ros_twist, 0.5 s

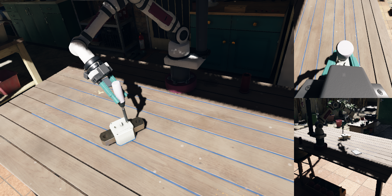R 428 -36 199, 4 65 -76, 100 -8 -1, 33. Camera 872 454 650, -63 -51 -59, -54 83 -14

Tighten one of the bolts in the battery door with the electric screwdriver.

twist: {linear: {x: -0.001, y: -0.001, z: -0.001}, angular: {x: 0.00, y: 0.00, z: 0.00}}
gripper: {position: 0.000}
